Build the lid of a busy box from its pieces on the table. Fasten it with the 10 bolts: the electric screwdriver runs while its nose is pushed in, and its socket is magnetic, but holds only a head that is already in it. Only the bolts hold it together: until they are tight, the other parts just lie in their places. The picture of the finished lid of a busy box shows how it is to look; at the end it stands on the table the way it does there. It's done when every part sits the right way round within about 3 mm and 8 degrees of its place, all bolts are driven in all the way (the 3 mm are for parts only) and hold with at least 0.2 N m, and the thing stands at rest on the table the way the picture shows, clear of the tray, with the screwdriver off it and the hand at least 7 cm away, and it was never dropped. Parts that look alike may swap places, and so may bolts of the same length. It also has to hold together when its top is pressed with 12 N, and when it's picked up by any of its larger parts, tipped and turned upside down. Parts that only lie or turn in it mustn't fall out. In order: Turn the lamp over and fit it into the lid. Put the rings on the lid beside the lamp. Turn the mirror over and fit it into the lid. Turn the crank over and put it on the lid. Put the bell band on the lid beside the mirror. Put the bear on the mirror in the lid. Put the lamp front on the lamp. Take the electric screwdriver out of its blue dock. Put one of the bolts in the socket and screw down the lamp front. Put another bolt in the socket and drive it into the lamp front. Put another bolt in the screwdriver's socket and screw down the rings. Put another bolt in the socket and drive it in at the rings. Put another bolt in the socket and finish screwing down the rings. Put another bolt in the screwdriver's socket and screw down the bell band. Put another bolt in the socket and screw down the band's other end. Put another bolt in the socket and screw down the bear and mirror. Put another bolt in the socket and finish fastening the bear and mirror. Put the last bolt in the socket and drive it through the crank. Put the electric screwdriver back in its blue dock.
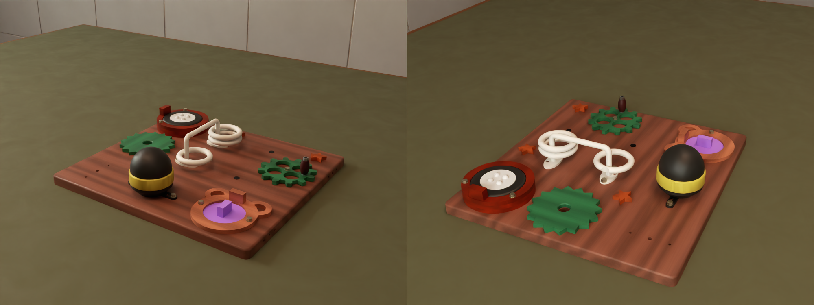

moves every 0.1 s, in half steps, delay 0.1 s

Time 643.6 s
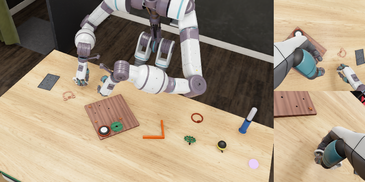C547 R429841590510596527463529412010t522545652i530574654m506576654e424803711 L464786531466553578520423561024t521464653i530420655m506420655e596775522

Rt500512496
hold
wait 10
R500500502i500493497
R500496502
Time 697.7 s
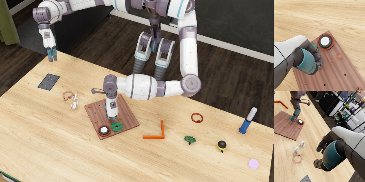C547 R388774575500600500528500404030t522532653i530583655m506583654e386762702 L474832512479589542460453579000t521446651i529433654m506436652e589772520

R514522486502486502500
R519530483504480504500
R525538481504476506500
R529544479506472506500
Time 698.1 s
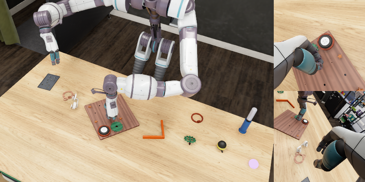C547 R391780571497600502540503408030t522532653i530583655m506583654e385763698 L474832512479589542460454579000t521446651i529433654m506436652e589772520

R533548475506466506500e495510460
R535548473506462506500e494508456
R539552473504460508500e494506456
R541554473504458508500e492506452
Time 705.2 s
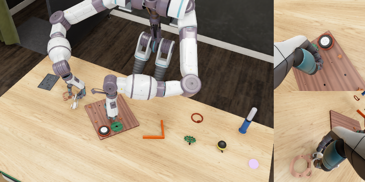C547 R416838555472596497596528504030t522532653i530583655m506583654e383767659 L474832512479589542460453579000t521446651i529433654m506436652e590772520

R498510500
hold
hold
R500502500t500502500i500498500m500498500
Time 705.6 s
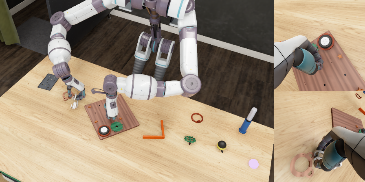C547 R415840555471596497596529504030t522532653i530583655m506583654e384768658 L474832512479589542460453579000t521446651i529433654m506436652e590772520

R500502500i500499500m500499500e496494498
Rt500506499i500496499m500498499
Rt500511497i500493498m500497499
Rt501515496i500490497m500495498
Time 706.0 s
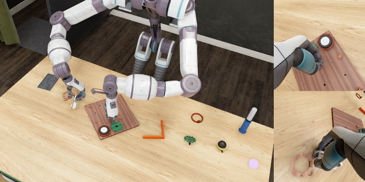C547 R415841555471596497596529504026t522535653i530581654m506582654e383767658 L474832512479588542460453579000t521446651i529433654m506436652e590773520

Ri500493498m500496499
Ri500495499
Rm500497499
Rt500507498i500495499
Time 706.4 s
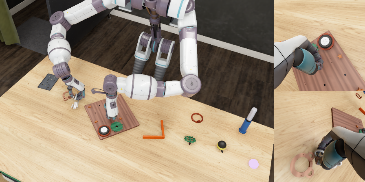C547 R415841555471596497596529504012t522544651i530575653m506578653e383767658 L474832512479589542460453579000t521446651i529433654m506436652e589773520

Rm500496499
hold
Rt501508498i500495499
Ri500494499
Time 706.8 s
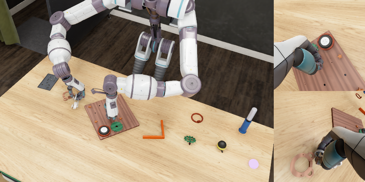C547 R415841555471596497596529504012t522544651i530574653m506578653e383767658 L474832512479589542460453579000t521446651i529433654m506436652e590773520

Rm500496499
Rt501509498
hold
Rt501510497i500494498m500495499
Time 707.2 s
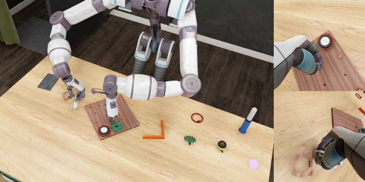C547 R415841555471596497596529504011t522544652i530573654m506577654e383767658 L474832512479589542460453579000t521446651i529433654m506436652e590773520

Rt501511497i500493498
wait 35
Rm501495499
hold
Rm500495498
Ri499492498m500495498
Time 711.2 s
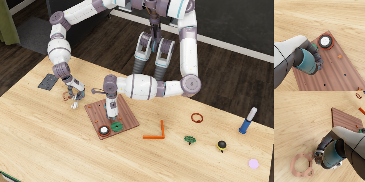C547 R415841555471596497596529504010t522544652i530573654m506576654e383767658 L474832512479589542460453579000t521446651i529433654m506436652e590773520

hold
hold
R500498500t501512496m500495498
R500492500
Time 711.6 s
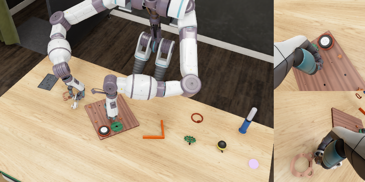C547 R415841555471596497596529504010t522544652i529572654m506576654e383767658 L474832512479589542460453579000t521446651i529433654m506436652e590773520

R498484500
R498472500
R500460500500502496500t500511497
R504450498496506490500
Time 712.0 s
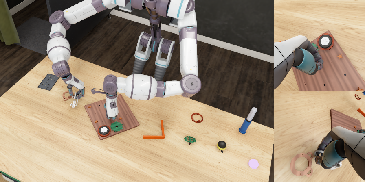C547 R415836555471596497596529504009t522544652i529572654m506576654e383766659 L474832512479588542460453579000t521446651i529433654m506436652e589773520

R506446496493510482500
R510444494489512474500
R514444492487514470500
R516448493485516467500
